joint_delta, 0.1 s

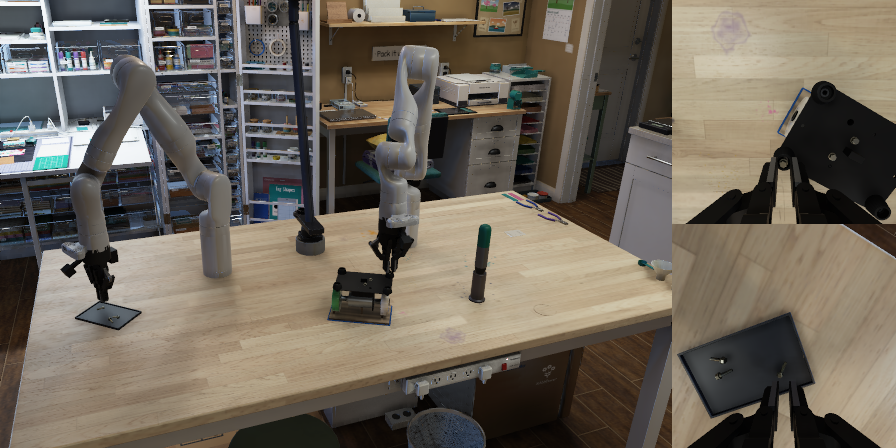R joints -56 33 21 122 -24 28 32, 178 -671 53, 0 0 -100, -88 -47 0, 11. L joints 27 29 -8 101 6 49 -38, 436 91 141, 1 0 -100, 1 -100 0, 13. Camera 1773 -578 891, -86 33 -39, 35 94 1

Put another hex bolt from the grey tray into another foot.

L501496499494499510500500
